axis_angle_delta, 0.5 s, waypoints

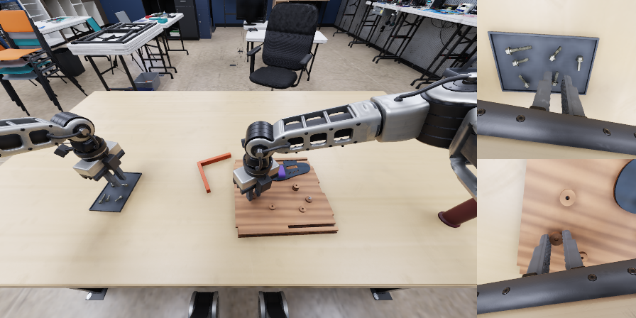R 386 -44 806, 0 0 -100, 50 -86 0, 19. L 446 388 794, 0 0 -100, 97 -23 0, 15. Base. Head 0 47. Camera 120 0 1243, 68 0 -73, 0 -100 0

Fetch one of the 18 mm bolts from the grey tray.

right position: -0.1 -0.1 -1.4; rotation: -0.28 -0.96 0.09 0.3; gripper: 1.3
left position: -0.1 -0.2 -1.8; rotation: -0.52 -0.83 -0.19 0.1
base: 0.0 0.0 0.0
